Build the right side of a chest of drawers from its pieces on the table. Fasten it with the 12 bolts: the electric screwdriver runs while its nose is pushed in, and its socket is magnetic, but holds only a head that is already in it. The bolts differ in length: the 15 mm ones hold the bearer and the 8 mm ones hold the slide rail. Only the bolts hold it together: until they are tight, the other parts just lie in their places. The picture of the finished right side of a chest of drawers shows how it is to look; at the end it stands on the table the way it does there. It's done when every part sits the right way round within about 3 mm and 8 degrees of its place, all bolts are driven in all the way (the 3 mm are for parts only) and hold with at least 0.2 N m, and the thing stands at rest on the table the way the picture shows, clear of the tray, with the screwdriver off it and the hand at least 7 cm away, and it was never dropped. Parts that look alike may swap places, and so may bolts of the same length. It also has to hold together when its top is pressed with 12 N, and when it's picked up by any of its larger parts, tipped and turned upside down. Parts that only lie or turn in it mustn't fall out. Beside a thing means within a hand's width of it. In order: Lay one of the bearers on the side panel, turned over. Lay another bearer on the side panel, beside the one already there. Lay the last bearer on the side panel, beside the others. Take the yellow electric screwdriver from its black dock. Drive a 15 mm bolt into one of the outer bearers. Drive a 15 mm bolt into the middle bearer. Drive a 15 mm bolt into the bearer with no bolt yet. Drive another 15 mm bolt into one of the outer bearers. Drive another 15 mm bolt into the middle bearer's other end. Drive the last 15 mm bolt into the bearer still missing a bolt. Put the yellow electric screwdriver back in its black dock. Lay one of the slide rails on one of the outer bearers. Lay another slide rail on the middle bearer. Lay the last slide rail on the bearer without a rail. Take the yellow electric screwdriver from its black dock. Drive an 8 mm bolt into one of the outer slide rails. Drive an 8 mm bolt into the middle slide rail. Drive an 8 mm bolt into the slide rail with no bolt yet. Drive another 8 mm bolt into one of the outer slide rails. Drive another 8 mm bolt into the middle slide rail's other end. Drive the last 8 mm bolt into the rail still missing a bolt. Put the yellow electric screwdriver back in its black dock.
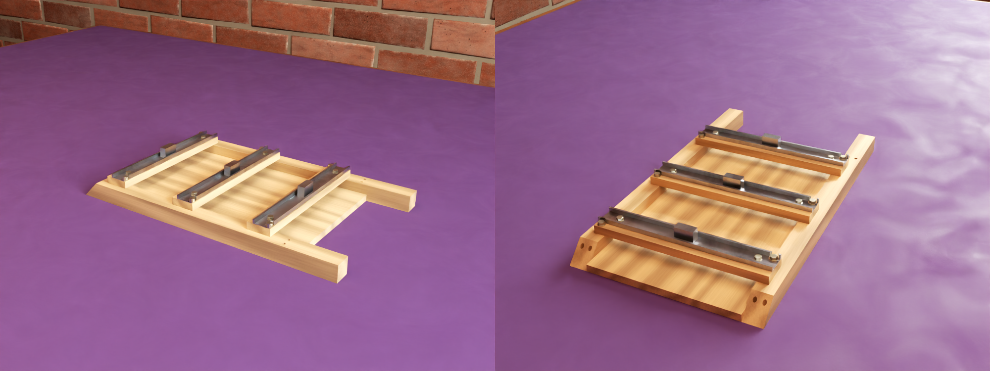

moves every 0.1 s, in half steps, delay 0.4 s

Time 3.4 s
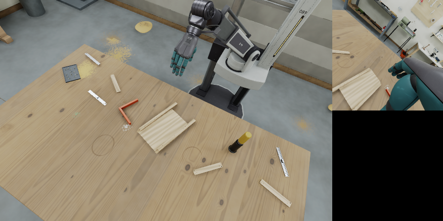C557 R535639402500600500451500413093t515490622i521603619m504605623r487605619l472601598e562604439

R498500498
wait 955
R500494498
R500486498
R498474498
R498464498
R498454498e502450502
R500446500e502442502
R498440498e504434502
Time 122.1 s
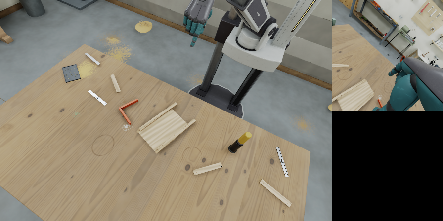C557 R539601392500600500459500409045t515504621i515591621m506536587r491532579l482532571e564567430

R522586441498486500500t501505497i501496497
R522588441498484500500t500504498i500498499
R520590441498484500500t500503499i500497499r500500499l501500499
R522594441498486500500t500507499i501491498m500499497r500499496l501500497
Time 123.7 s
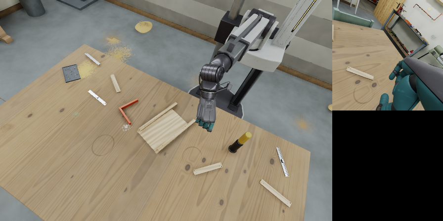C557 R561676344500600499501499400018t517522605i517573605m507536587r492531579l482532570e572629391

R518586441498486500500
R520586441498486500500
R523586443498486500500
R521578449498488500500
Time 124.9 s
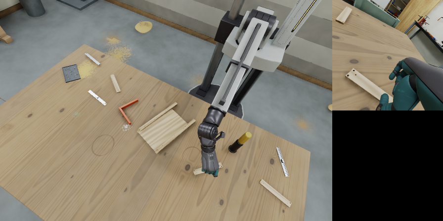C557 R574725312500600499528498404018t517522605i517573605m507536587r492531579l482532570e574670359

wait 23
R500506502
R502522506
R502536508
R502544508502498498500
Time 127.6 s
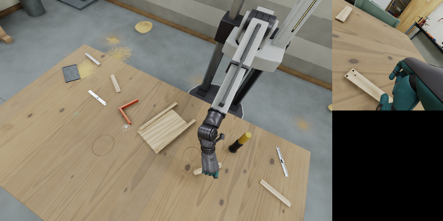C557 R574725311500600498528498404018t517522605i517573605m507536587r492531579l482532570e574670359

R502542506
R500524504500500500500
hold
R500500500
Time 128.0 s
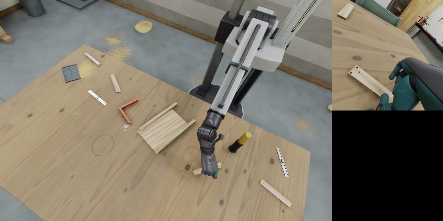C557 R575732313501600499528498404018t517522605i517573605m507536587r492531579l482532570e574676360

hold
hold
hold
hold
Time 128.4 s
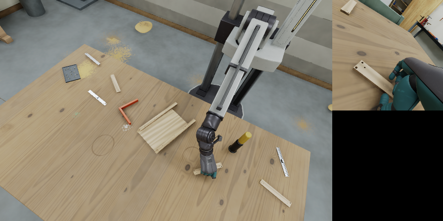C557 R575735313501600499528498404018t517522605i517573605m507536587r492531579l482532570e574678361

hold
R498500500
R498504500
R498506500
R498506500
R498504500
R498500500
hold
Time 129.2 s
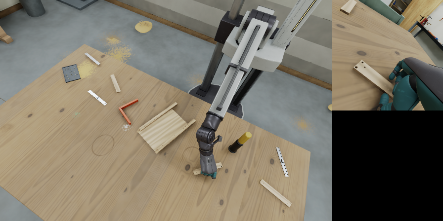C557 R575736313501600499528498404018t517522605i517573605m507536587r492531579l482532570e574679360

hold
hold
Ri499501500
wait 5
Rt500502499i500498500
R498500502t501505499i501495500
hold
Rt501504500i501495500
Ri500495500
Rt500502500i500495499
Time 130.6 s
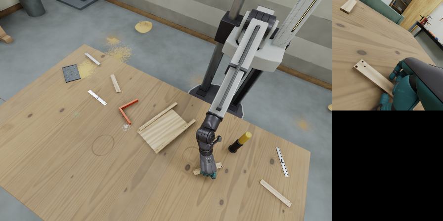C557 R575736313501600498528498404017t517523604i517573605m507536587r492531579l482532570e574679361

Rt500502500i501495499
Rt499499500i500499500
Rt500501499i501497499m500499498r500500497l501500499
Rt500502499m500498496r500499496l501499497
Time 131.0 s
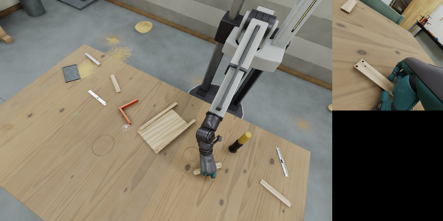C557 R575736313501600499528498404009t518527604i518567605m507536587r492531579l482532570e574679361

Rt500504499i500496499m500498496r500499496l501499496
R500502500i500496498m500498496r500499496l501499496
Rt500503499m500498496r500499496l501500496
Rm500499496r500499496
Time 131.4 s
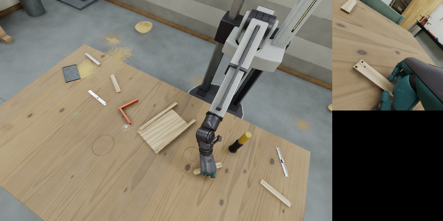C557 R575736313501600499528498404008t517527604i518565605m507536586r492531578l482532570e574679361

Rm500499496r500499496l501500497
Rr500499496
Rm500500497
Rr500500497
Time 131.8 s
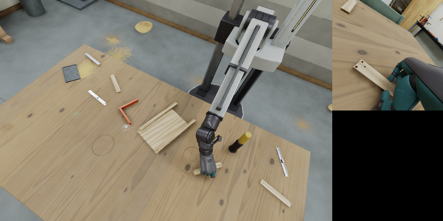C557 R575736313501600499528498404006t517528604i518565605m507533581r492530573l483531564e574679361

hold
Rm500500499
R498500498
hold
R500502498
R500502500
hold
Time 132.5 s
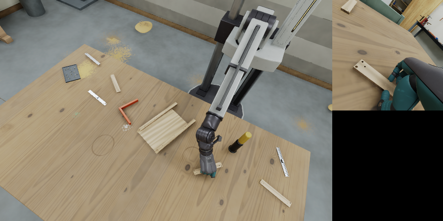C557 R575736313501600499528498404006t517528604i518565605m507533576r492529569l483531561e574679361

hold
hold
Ri501496499
hold
hold
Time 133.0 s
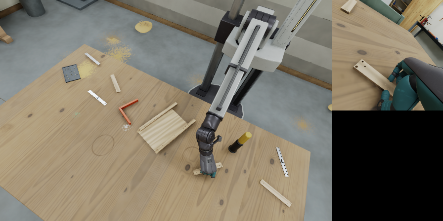C557 R575736313501600499528498404006t518529604i518565605m507533576r492529569l483531561e574679361

Rt501502498
R498490498
R498472498
R498456498
R498446500
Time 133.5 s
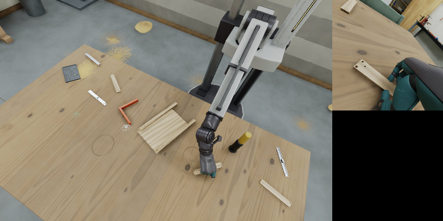C557 R575736313501600499528498404006t518529604i518566605m507533576r492529569l483531561e574679361

R498442500
R498446502
R498460502
R498480500
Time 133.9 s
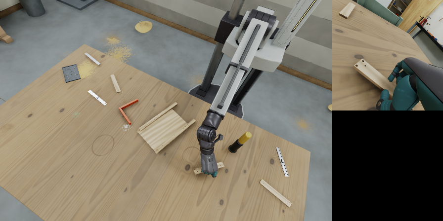C557 R574728313501600498528498404006t519529604i518566605m507533576r492529569l483531561e574672361

hold
hold
hold
hold
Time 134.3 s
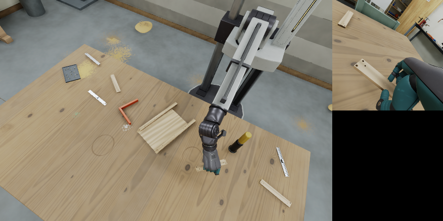C557 R574719313501600499528498404006t519529604i518566605m507533576r492529569l483531561e574665361

Rt499502499
hold
hold
hold
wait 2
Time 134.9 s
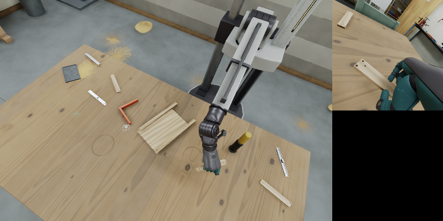C557 R574719313501600499528498404006t519529604i518566605m507533576r492529569l483531561e574665361

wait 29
B500498500
B499493500
R498500502 B498484500
B497474500
B497465501
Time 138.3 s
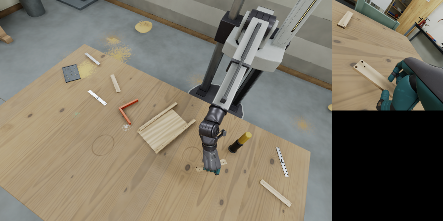C557 R574720313501600499528498404006t518529604i518566605m507533576r492529569l483531561e574665361

B496457501
B495450501
B494443500
B494438500
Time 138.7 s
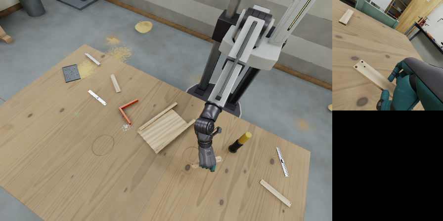C557 R566720319501600499529498404006t518529604i518566605m507533576r492529569l483531561e565665367

B494433501
B494431501
B493429501
B493428501
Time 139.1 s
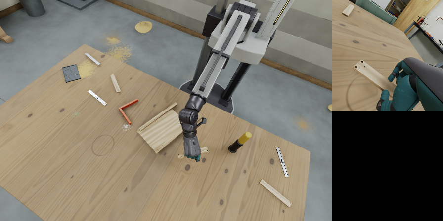C557 R547720332501600499529498404006t518529604i518566605m507533576r492529569l483531561e547665380

Rt500503498 B493429501
B493432501
B493435501
B494441501
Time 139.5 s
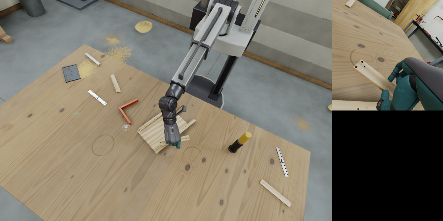C557 R523720349501600499529498404006t518529604i518566605m507533576r492529569l483531561e523665397

B495446501
B495452500
B496461500
B497469501
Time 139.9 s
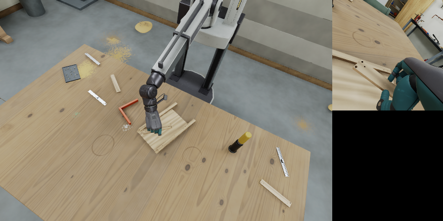C557 R501719365501600498529498404005t518529604i518566605m507533576r492529569l483531561e501665412

B498478501
B499488500
hold
hold
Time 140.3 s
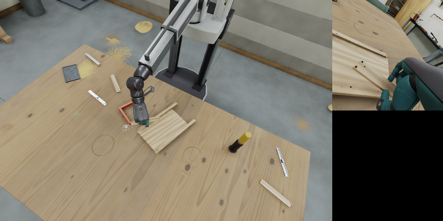C557 R487719374501600498529498404005t518529604i518566605m507533576r492529569l483531561e486665422

hold
hold
hold
hold
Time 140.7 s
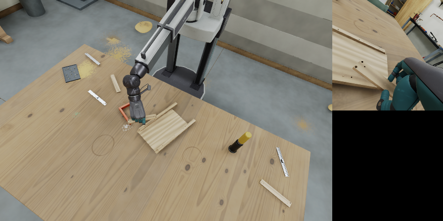C557 R485720376501600499529498404005t518529604i518566605m507533576r492529569l483531561e484665424

hold
hold
hold
hold
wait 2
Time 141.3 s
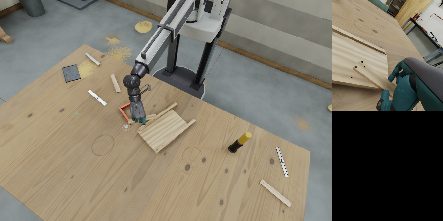C557 R485720376501600499529498404005t518529604i518566605m507533576r492529569l483531561e484665424

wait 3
R504498502500504500500
R525490509500514500500
R543480517500522500500
R557476523502528498500t501502498
R559480522502532498500
R563486522502534498500
R564490524502536500500
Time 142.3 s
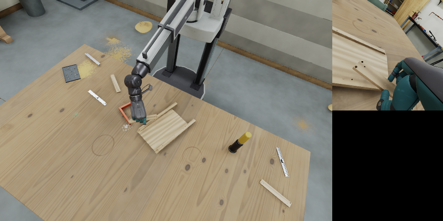C557 R488718377501600499523498403005t518529604i518566605m507533576r492529569l483531561e491663427

R564492524502536500500
R564496524502534498500t499503498
R566500524502534498500
R566504524502536498500
